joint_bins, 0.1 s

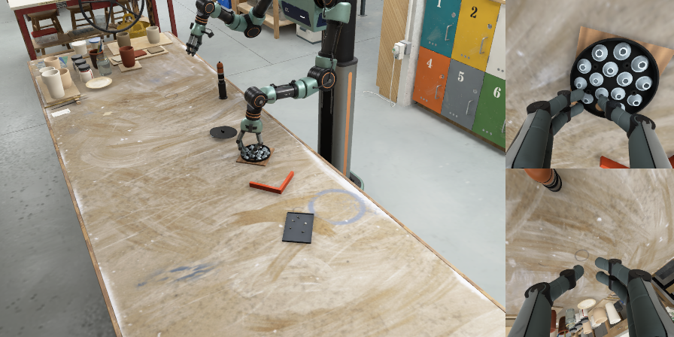R joints 12 31 119 26 -107 -27, 504 -359 255, 36 -10 -93, 74 64 22, 16, tips 0 -17 146, 12 16 147, -12 16 147. L joints 14 9 82 11 -85 -36, 538 294 44, 19 -3 -98, -81 56 -17, 19, tips 0 20 147, 12 -16 146, -12 -16 146. Torso joints 781. Base. Camera 1229 1829 1108, -34 -75 -57, -89 45 -6

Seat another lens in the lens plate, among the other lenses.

128 128 128 128 128 128 34 128 128 128 128 128 128 128 128 128 132 129 123 129 121 128 35 128 127 127 128 128 128 128 128 128 128 128 128 128
